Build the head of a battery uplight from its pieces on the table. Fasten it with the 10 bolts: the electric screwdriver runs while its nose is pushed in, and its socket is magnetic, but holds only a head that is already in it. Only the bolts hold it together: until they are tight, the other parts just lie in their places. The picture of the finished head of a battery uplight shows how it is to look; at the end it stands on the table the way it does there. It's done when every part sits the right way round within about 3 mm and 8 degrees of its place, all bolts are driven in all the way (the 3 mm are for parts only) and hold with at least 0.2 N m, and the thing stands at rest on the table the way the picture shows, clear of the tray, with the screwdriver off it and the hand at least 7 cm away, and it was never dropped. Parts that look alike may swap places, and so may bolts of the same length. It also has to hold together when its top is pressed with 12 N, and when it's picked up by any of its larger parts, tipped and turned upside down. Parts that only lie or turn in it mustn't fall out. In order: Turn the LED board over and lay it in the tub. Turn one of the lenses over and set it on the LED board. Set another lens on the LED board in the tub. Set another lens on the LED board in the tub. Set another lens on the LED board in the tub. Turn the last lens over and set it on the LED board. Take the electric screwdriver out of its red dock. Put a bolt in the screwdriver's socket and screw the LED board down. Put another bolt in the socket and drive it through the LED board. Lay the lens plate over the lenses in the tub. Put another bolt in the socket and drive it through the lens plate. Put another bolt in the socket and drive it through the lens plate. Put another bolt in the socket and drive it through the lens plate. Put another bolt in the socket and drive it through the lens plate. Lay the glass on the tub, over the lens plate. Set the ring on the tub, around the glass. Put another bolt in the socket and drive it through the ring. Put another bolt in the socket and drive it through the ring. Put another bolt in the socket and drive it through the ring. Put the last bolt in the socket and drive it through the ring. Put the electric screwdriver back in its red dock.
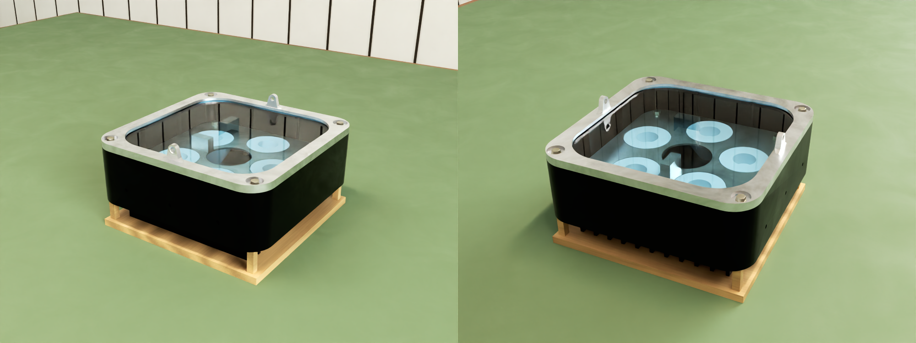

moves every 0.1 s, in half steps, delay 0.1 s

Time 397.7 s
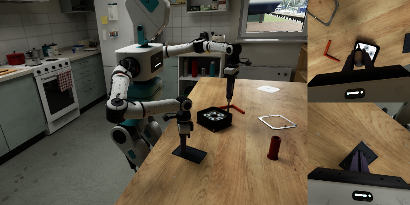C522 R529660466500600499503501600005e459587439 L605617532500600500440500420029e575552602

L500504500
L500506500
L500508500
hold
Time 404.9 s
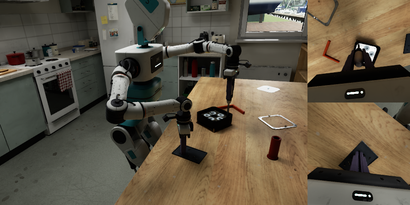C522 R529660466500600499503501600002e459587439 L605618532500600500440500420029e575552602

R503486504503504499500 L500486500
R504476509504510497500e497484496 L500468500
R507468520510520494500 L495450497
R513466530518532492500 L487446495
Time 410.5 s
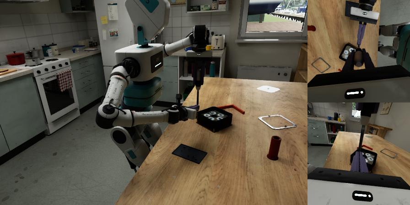C522 R556624518558519579581501441001e447595443 L556591519500600500405500532029e567539592

R503494504514500487500e496528512 L500510500500500500500
R501494503513500489500
R501494503515500490500 L500502500
R499494502512500491500
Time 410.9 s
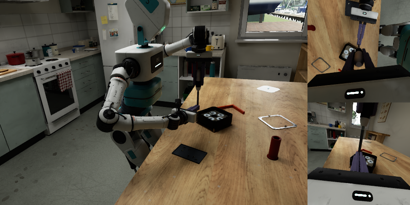C522 R556624519559507581581501441002e446601446 L556591519500600500405500532029e567539592

R499496502
hold
hold
hold
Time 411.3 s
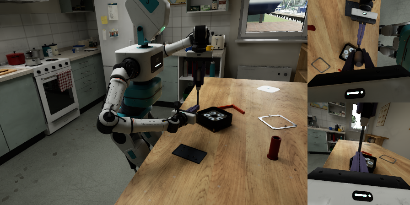C522 R556624519559504581581500441002e446603446 L556591519500600500405500532029e567539593

hold
hold
hold
R500498500501498498515 L500504500
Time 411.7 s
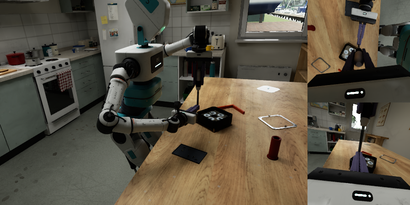C522 R556624519559504581581500441002e446603446 L556591519500600500405500532029e567539593

R500498500501498498510
hold
R499496502502500501500
L497502501
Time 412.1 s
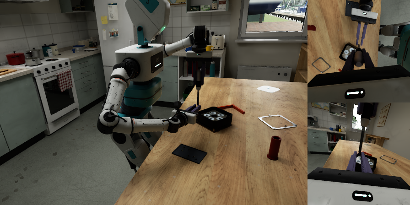C522 R556623519558504581581500442012e446603446 L556592519500600500405500532029e568540593

hold
hold
L500494500
L500488500
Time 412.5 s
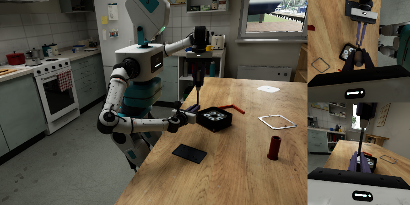C522 R556623519558504581581501442012e446603446 L556592519500600500405500532029e567539593

L500482500
L498478499
L498476499
L500474500
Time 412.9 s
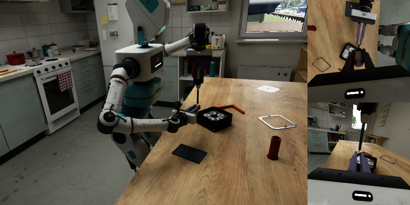C522 R556623519558504581581501441012e446603446 L556587519500600500405500532029e566538592

L500474500
L500478500e491482500
L501484498
L501488498e495486502
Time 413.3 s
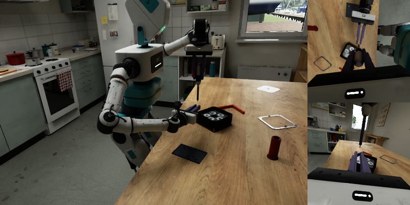C522 R556624519558504581581501441012e446603446 L556583519500600500405500532029e565535592

L500494500
hold
hold
hold
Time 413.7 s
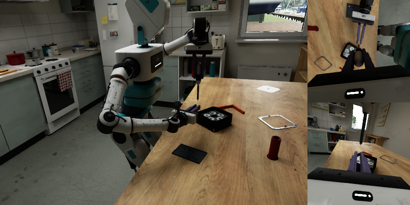C522 R556624519558504581581501441012e446603447 L556582519500600500405500532029e564534592

hold
hold
hold
hold
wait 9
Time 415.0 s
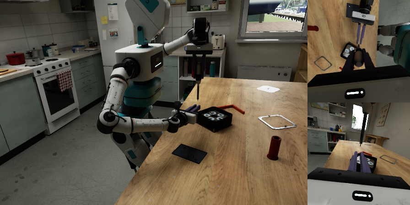C522 R556623519558504581581501441012e446603447 L556582519500600500405500532029e564534592

hold
hold
hold
hold
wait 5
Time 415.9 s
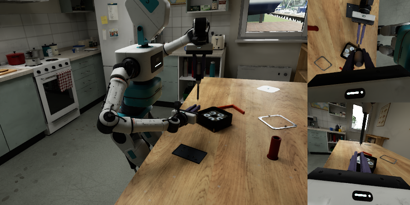C522 R556623519558504581581501441012e446603447 L556582519500600500405500532029e564534592

hold
hold
hold
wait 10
R499502497502500505500 L503504506500492500500
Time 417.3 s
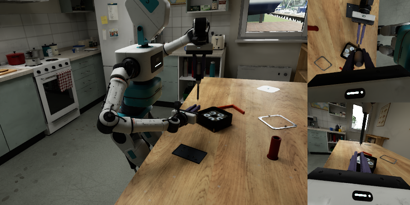C522 R556623519558504581581501441012e446603447 L556582519500600500405500532029e564534592

R497506494501502514503 L509512514500482500500
R495512488505504528500 L517524527500464500500
R492516482509506543500 L523538542500442500500e526508548
R487520477512510559500 L532552554500424500500
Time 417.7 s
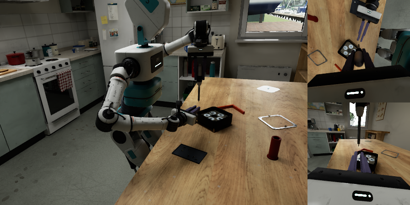C522 R555626516559513580577520440012e446596443 L560588525501600500400501504029e569535599

R485524469514514571497 L537564558499412502500
R484526466514518576500 L536570556499410502500e525518563
R484526466513522573500 L530572550502414501500
R483524468512526570500 L520562538502428501500
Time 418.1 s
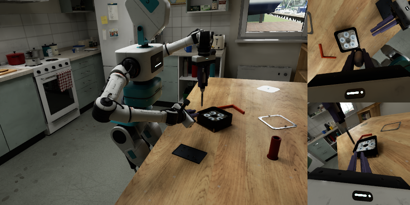C522 R551631510556537574546561435008e446582439 L568603537500600500419500442029e574539612

R483522468512530570500 L514552525500446500500
R483522468511534567500 L508540515500462500500
R481524467509540568500 L502526508500480500500
R480526466507544567500 L499514502500492500500
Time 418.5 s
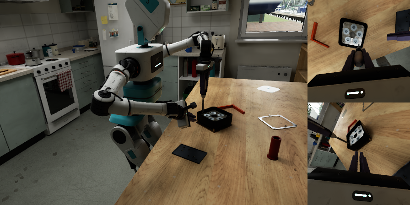C522 R547636503549558565493577436008e446576438 L570613541500600500440500420029e576543616

R479526464505548566503
R480524462504552564503
R480524462502556560503
R479524464499560556500
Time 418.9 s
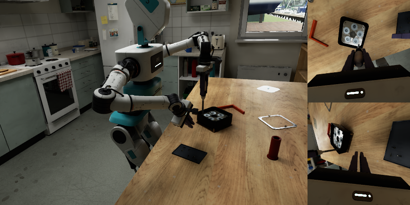C522 R542641495539578549437561453011e449575437 L570614541500600500441500419029e576543616

R479522464497562553496
R480520462495564552489
R480520462492568548500
R479520464488568543500
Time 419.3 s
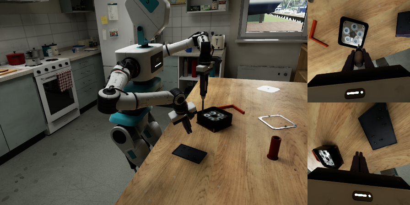C522 R538645487525592530405529492000e454576437 L570613541500600500441500420029e576543616

R479518464486570538500
R479518464484570534500
R478520465481568531500e540502501
R482522470482560525500
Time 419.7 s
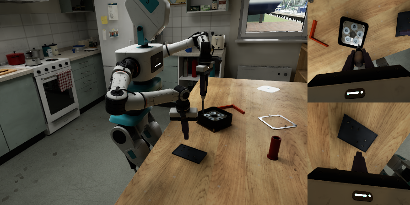C522 R533649480510599509409505540000e462577437 L570613541500600500441500420029e576543616

R486520475486548517500
R491518484489534512500
R496516491493518508500
R497512496496506503500
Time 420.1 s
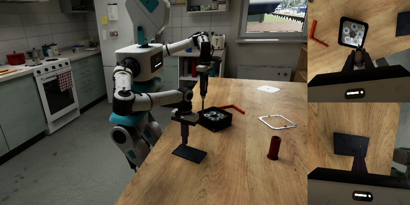C522 R532653476501600500422501563000e467579438 L570613541500600500441500420029e576543616

hold
R500500500500500500500 L500498500
hold
hold
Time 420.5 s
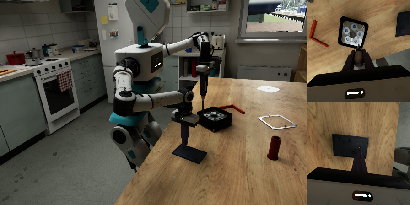C522 R532654476501600499423501563000e468579438 L570613541500600500441500420029e576543616

hold
hold
hold
hold
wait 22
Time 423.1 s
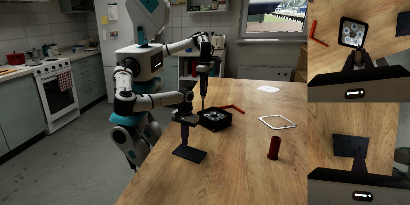C522 R532654476501600499423501563000e468579438 L570613541500600500441500420029e576543616

hold
hold
hold
hold
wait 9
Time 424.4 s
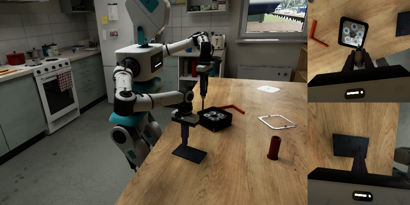C522 R532654476501600499423501563000e468579438 L570613541500600500441500420029e576543616

hold
R496502498 L497502501
R493504496500498500500 L491506500
R489506492500496500500 L490508501
R485510490500494500500 L495510502
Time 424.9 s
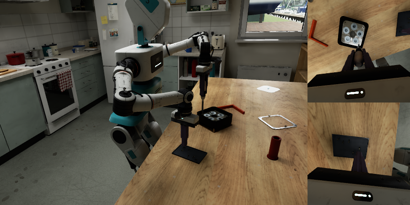C522 R531655475501600499422501562000e466579438 L568615541500600500441500420029e576544616

R485514490500494500500 L500510500e498498499
R487516491500494500500 L500508500
R492514493 L500506500
R496508495 L500506500
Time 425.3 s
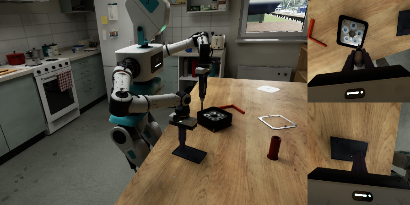C522 R528658473501600499419501559000e463579437 L568617541500600500441500420029e576544616

R496506495 L500506500
R495504493 L499508502
R495502493
R496502491
